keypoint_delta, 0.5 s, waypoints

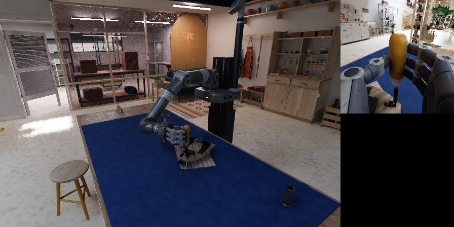R 77 468 969, 86 -1 -51, -51 0 -86, 28, tips 0 -26 175, 30 25 178, 0 25 177, -30 26 178. Base. Camera 690, -1 33 94, 100 2 0

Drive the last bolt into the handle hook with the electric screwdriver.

R501503502492500488507500514t500523491i500488496m500489497r500488496 B500500500
